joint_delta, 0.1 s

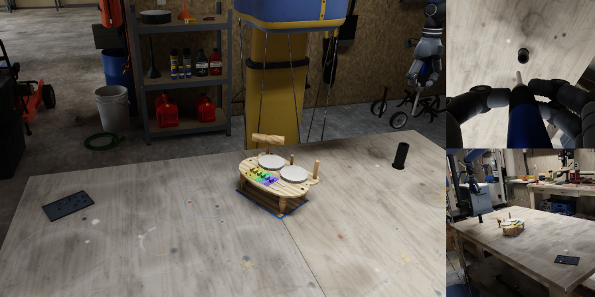R joints 96 -8 -108 101 -71 -2 89, 568 267 337, 7 0 -100, -33 94 -2, 18, tips 0 -22 157, 15 18 160, -15 19 160. Torso joints 948. Base. Camera 1607 -700 793, -84 20 -50, 23 97 0

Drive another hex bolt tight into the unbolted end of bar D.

R500502500501500500499485t500515493i500485491m500484491 B503491486
